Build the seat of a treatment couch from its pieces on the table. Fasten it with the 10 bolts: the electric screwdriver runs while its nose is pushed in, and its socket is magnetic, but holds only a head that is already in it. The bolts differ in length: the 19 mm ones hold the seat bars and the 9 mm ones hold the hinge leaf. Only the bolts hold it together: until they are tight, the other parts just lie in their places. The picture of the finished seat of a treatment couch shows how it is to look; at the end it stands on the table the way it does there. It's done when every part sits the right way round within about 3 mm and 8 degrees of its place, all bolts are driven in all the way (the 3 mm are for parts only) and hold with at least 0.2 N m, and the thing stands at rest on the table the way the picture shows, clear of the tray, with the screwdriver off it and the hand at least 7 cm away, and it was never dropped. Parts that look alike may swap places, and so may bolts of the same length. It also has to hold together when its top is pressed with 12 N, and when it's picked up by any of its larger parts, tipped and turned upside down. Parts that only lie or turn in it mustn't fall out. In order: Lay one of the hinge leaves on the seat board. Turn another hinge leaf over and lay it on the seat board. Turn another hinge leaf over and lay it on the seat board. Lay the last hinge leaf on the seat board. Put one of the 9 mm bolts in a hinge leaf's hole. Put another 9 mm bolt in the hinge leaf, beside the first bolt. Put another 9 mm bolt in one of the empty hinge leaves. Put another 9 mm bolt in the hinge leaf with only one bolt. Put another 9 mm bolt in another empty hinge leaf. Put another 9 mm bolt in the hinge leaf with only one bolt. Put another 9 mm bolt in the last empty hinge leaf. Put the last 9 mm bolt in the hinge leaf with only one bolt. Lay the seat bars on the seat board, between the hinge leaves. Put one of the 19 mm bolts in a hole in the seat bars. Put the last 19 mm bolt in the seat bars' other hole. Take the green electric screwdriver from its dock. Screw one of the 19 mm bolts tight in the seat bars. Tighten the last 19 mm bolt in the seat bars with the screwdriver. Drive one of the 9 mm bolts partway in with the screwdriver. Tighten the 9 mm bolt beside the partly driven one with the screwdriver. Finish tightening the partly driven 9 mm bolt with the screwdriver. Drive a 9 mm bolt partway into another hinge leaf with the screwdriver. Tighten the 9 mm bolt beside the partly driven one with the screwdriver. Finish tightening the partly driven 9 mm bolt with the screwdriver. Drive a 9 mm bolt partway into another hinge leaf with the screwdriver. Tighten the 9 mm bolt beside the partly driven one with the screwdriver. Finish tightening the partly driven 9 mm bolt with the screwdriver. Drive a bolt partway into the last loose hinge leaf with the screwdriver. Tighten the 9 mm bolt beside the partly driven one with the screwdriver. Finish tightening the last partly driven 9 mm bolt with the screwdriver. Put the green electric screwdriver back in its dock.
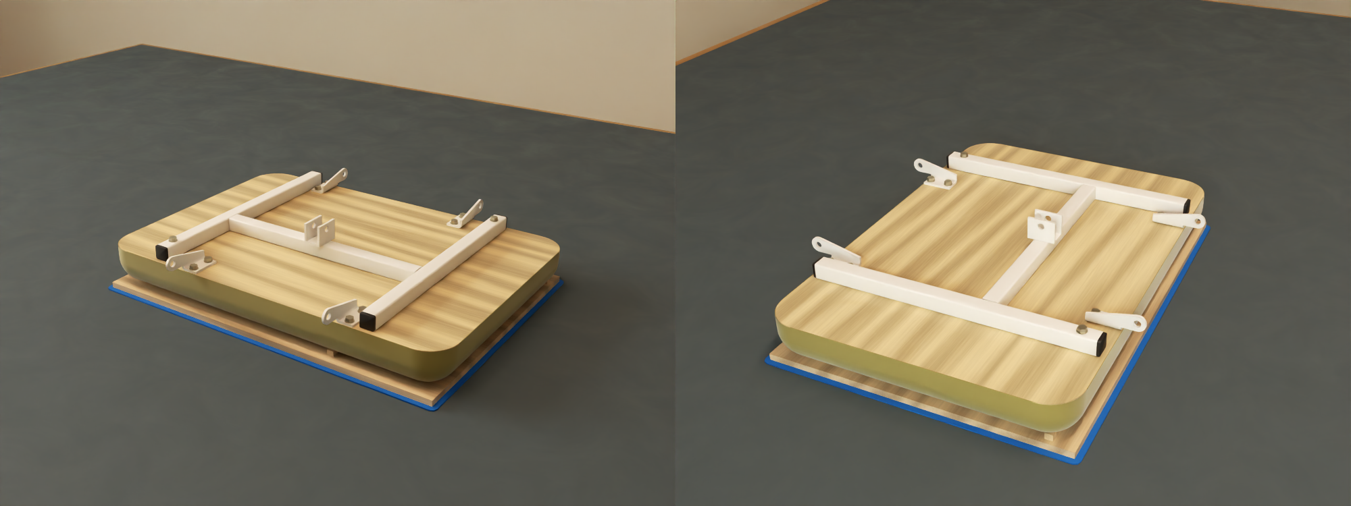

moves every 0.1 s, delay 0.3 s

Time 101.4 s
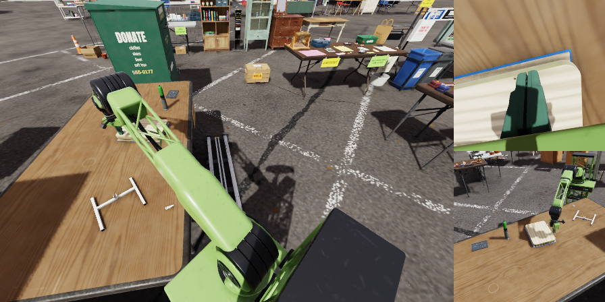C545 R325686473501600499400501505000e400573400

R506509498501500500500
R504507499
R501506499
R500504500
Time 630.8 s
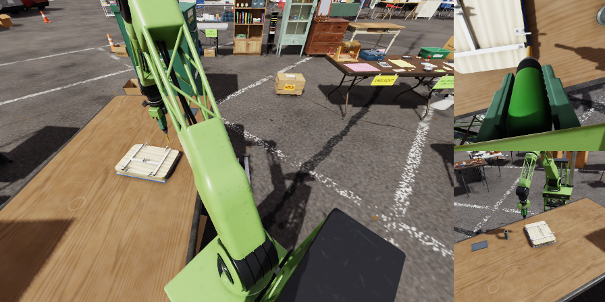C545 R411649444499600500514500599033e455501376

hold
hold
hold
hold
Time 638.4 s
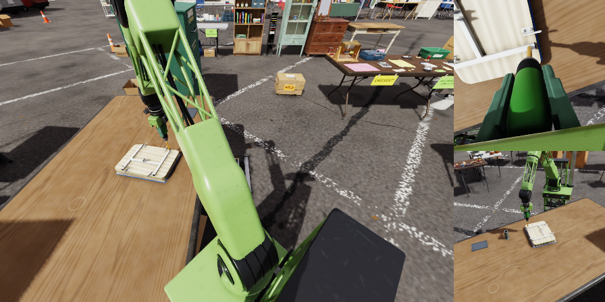C545 R411657441499600499521501598033e452505380

hold
hold
hold
hold
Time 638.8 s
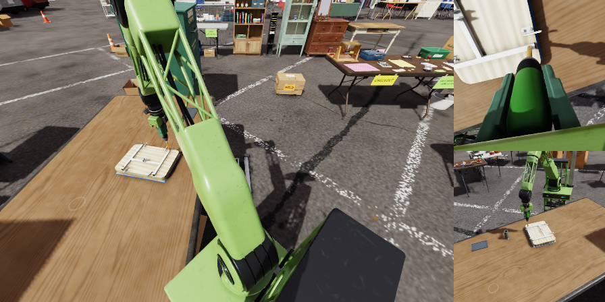C545 R411657441499600499521501598033e452505380

hold
R500503500
hold
hold
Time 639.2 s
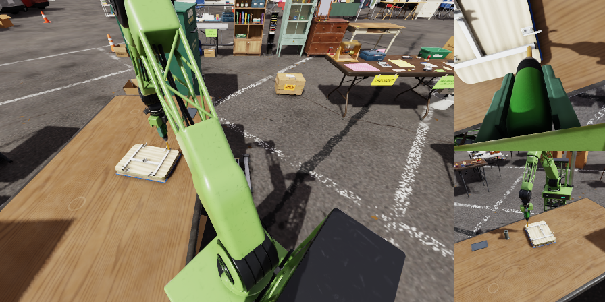C545 R411658441499600499521501598033e452505380

hold
hold
R500503500
hold
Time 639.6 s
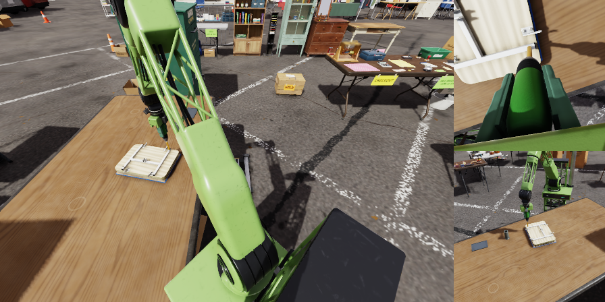C545 R411658441499600499521501598033e452505380

hold
hold
R500503500
hold
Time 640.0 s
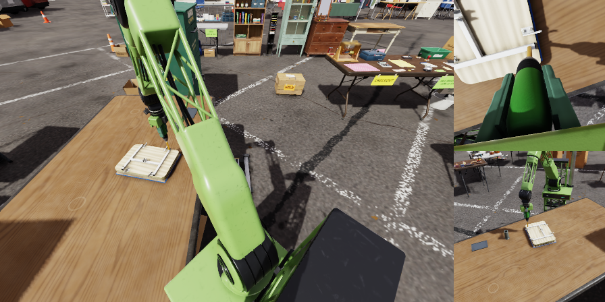C545 R411658441499600499521501598033e452505380

hold
hold
hold
hold
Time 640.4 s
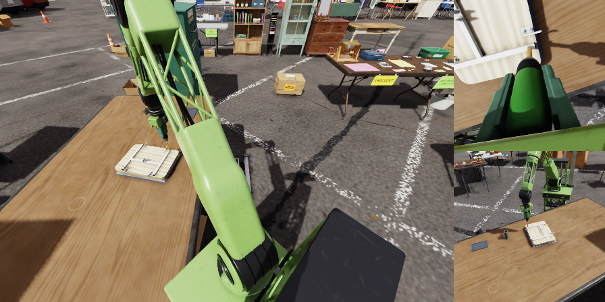C545 R411658441499600499521501598033e452505380

R500503500
hold
hold
hold
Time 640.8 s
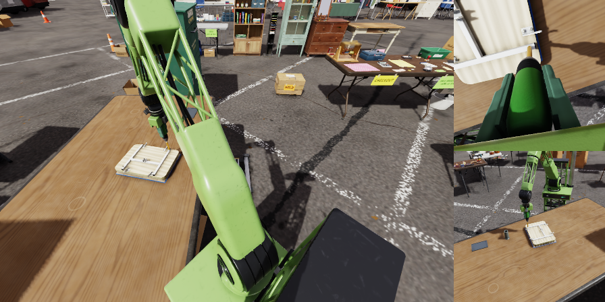C545 R411658441499600499521501598033e452505380

hold
R500503500
hold
hold
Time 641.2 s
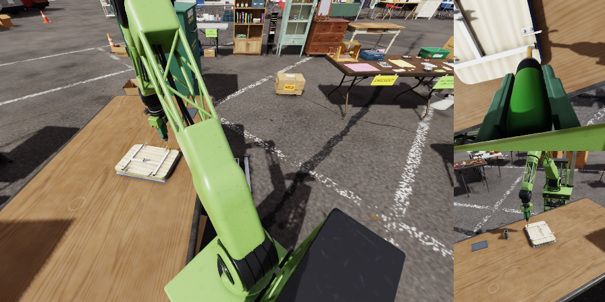C545 R411658441499600499521501598033e452505380

hold
hold
R500503500
hold
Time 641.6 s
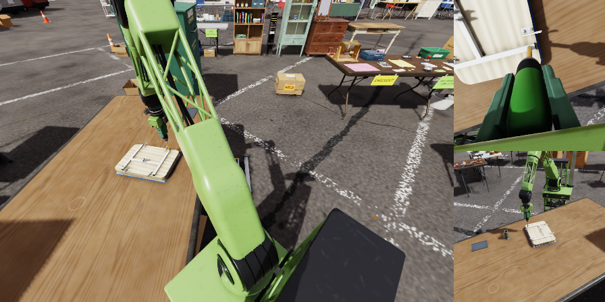C545 R411658441499600499521501598033e452505380

hold
hold
R500503500
hold
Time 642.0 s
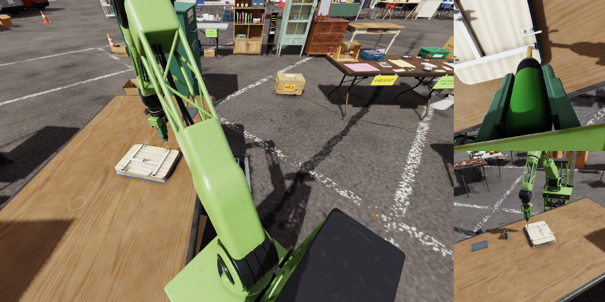C545 R411658441499600499521501598033e452505380

hold
hold
hold
R500503500500500500500
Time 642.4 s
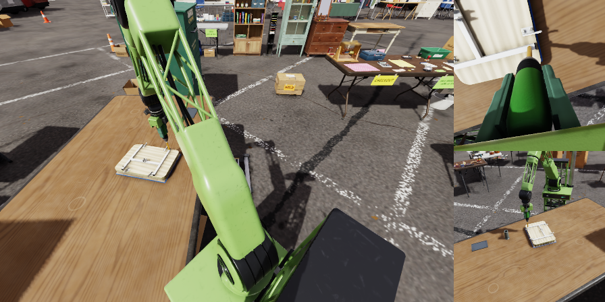C545 R411658441499600499521501598033e452505380

hold
hold
hold
hold
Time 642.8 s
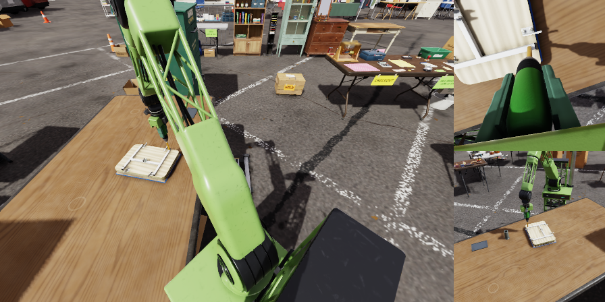C545 R411658441499600499520501598033e452505380

hold
hold
hold
hold
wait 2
